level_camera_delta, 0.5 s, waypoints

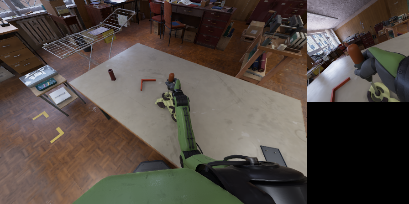R 97 502 538, -60 43 67, 69 -14 71, 2, tips 15 44 123, 24 63 123, 6 60 122, -10 44 56. Base. Head -5 54. Camera 1412, 0 81 59, 100 0 0

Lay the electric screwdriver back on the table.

R498508504495500499498t499517492i499494498m499489493r500499500 B500500500
